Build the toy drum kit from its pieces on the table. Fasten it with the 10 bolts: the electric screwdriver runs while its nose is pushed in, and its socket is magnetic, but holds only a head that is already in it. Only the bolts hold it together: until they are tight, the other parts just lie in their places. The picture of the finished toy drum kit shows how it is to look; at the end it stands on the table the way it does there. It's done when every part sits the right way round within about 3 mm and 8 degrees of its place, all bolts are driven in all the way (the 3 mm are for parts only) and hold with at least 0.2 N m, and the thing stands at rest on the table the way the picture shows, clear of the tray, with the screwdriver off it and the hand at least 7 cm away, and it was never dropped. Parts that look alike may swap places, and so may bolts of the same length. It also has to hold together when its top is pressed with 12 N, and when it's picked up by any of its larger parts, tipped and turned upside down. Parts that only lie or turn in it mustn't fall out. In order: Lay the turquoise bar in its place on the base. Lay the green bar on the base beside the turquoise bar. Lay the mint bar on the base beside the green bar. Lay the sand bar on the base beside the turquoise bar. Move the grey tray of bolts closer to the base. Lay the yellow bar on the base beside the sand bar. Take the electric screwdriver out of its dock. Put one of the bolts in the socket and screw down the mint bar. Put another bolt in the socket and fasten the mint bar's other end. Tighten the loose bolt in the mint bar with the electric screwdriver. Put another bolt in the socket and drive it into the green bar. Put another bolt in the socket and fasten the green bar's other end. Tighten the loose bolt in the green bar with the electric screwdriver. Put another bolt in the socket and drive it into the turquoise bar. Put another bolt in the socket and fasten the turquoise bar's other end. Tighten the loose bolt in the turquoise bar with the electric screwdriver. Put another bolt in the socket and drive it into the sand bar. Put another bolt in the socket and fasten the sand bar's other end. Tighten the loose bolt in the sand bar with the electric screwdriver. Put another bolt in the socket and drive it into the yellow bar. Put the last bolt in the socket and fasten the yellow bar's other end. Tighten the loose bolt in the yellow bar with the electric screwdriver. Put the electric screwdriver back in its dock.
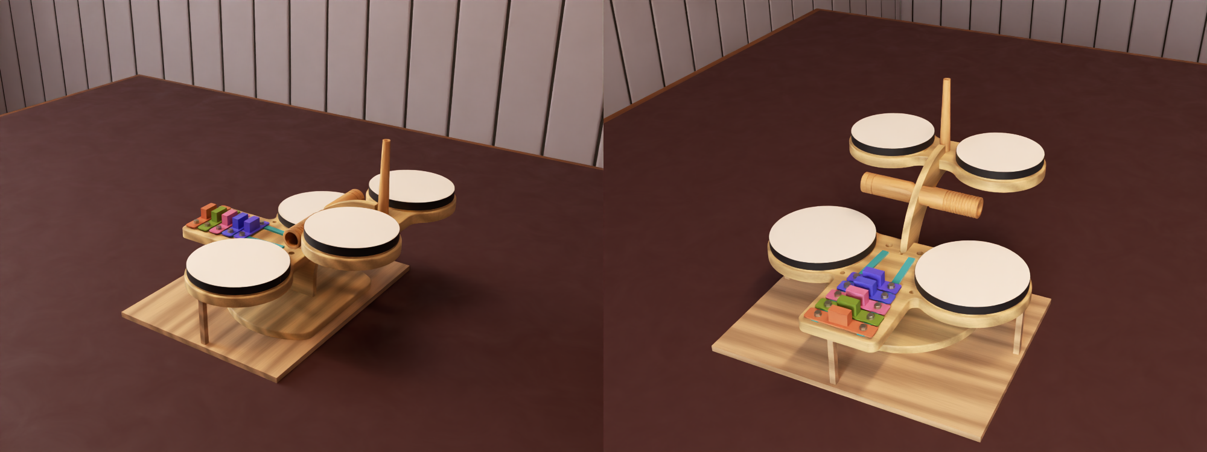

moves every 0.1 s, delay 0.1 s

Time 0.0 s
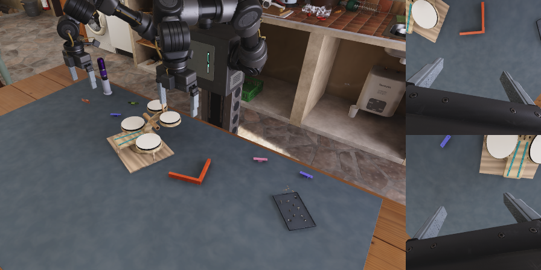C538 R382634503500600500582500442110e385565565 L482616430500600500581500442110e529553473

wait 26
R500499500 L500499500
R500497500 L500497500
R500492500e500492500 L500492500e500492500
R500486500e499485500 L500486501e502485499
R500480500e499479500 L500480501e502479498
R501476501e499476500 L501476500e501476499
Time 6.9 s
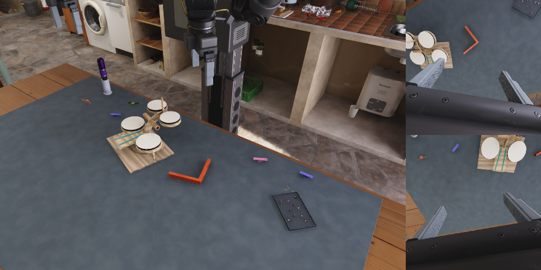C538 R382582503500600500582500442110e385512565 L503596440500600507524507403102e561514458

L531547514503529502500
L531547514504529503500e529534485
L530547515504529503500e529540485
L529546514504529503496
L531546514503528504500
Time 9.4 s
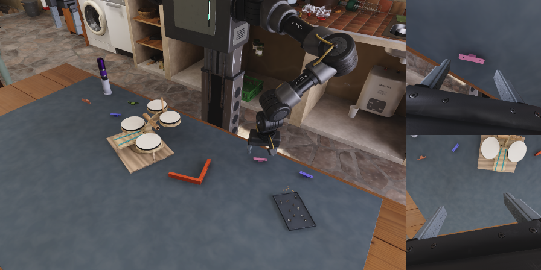C538 R382582503500600500582500442110e386512565 L559692465503596527400500510085e601582453

L499500500
hold
hold
hold
hold
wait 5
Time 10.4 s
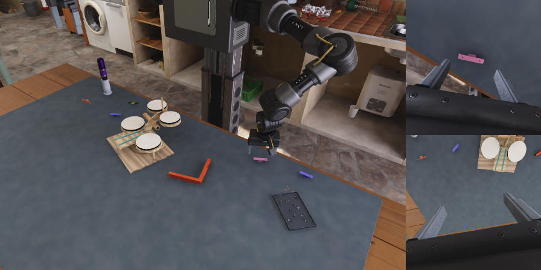C538 R382582503500600500582500442110e386512565 L559692465503596527400500509085e601582453

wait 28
L501501499502500500497
L501504498507500500500
L502507497511500499504
L502510497514500499500
L502510497514500498495
L502510497515499498500
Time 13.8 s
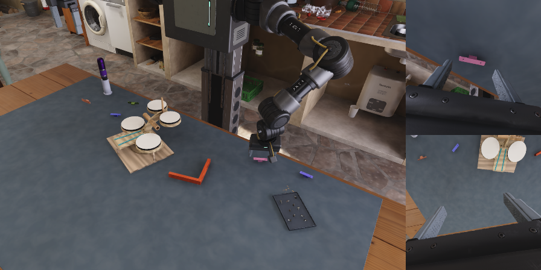C538 R382582503500600500582500442110e386512565 L560695464503590542400499509074e594586450

L501509498513499499500
L501509501509500500500
L501511505505500500500
L501512507
L501510507500500499503
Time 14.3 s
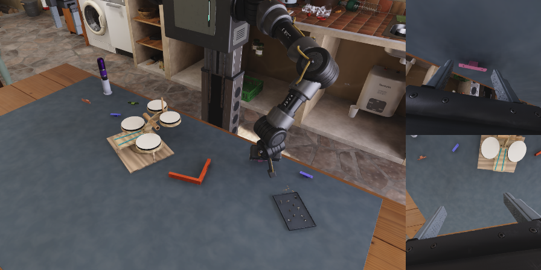C538 R382582503500600500582500442110e386512565 L561700464504582557400499508074e586592448

hold
L499501502500500500500
L499500500500500500496
hold
L500500500500500500495
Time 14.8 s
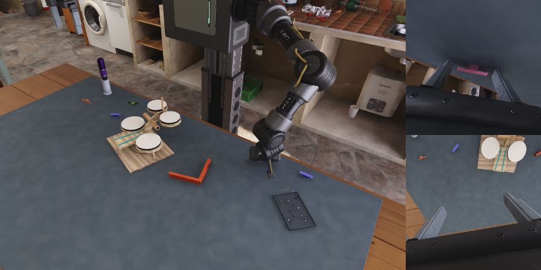C538 R382582503500600500582500442110e386512565 L561702466505582557400500509077e585593448

L500500500500500500504
L500500500500500500504
L500500500500500500504
L500499500500500500504
L500499500500500500504
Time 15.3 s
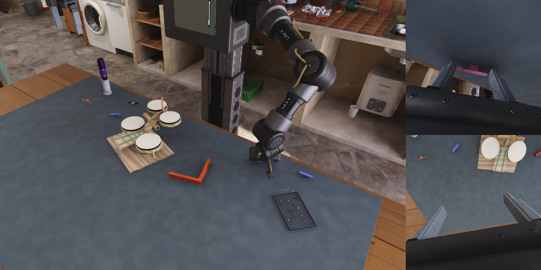C538 R382582503500600500582500442110e386512565 L561702466505582557400500509060e585593448

L500500500500500500504
L500500501500500500504
hold
L500500500
hold
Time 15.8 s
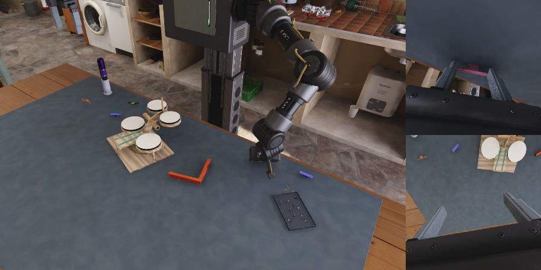C538 R382582503500600500582500442110e386512565 L561702466505582557400500509057e585593448

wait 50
L500492500
L500484499499501501500
L494481494496505509500
L487485489492512519500
L481491485487519528500
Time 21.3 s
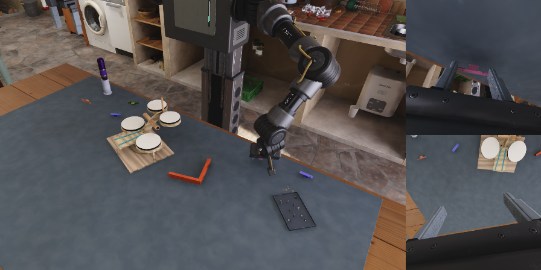C538 R382582503500600500582500442110e386512565 L559697464501584554401492514057e591588449

L477495483482523533500
L476498483478525534500
L475499483475526533500
L475501485473526531500
L476503486471526529500
